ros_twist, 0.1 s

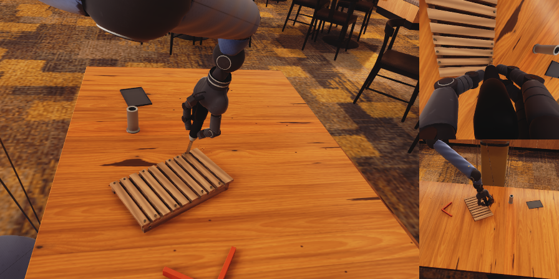R 757 -16 156, -17 24 -96, -46 84 29, 16, tips 0 -19 174, 15 23 178, -15 17 176. Base. Camera 592 -812 708, 20 79 -58, 98 -18 10

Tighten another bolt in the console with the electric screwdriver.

twist: {linear: {x: -0.009, y: 0.006, z: 0.005}, angular: {x: 0.00, y: 0.00, z: 0.00}}
gripper: {position: 0.001}
thumb: {thumb_x: 0.000, thumb_y: 0.000, thumb_z: 0.000}
index: {index_x: 0.000, index_y: 0.000, index_z: 0.000}
middle: {middle_x: 0.000, middle_y: 0.000, middle_z: 0.000}
cmd_vel: {linear: {x: 0.000, y: 0.000}, angular: {z: 0.00}}
